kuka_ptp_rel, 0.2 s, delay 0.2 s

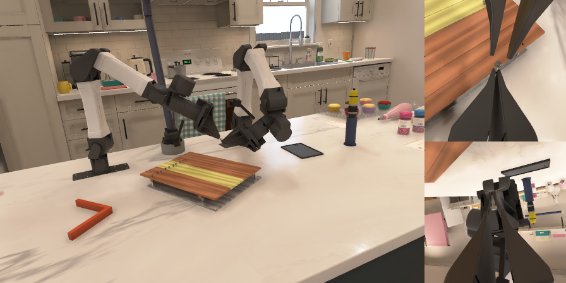R joints 59 -1 126 -4 81 -6, 268 86 119, 31 81 -50, -94 35 -1, 14. L joints 7 15 121 64 37 67, 278 112 99, -29 -77 -56, -94 35 0, 2. Camera 1169 -317 412, -88 38 -30, 41 91 -7

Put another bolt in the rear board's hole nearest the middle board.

R: PTP_REL {A1 -0.13, A2 0.90, A3 -0.21, A4 -0.71, A5 -0.34, A6 0.00}
L: GRIP(0.0)
